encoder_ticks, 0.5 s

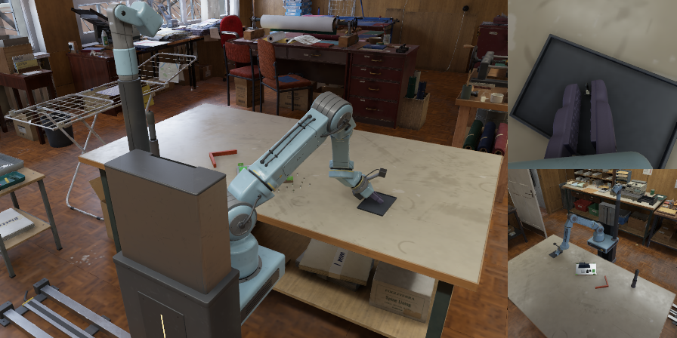R joints 29 51 20 106 -128 56 -54, 622 -258 777, 38 -66 -64, -87 -50 0, 12. Torso joints 429. Base. Camera -696 -570 1543, 75 49 -44, 54 -84 -2
2375,2628,2271,3248,591,2682,1439,12,429,0,0,2048

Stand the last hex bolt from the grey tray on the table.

2375,2629,2270,3248,591,2682,1440,0,429,0,0,2048
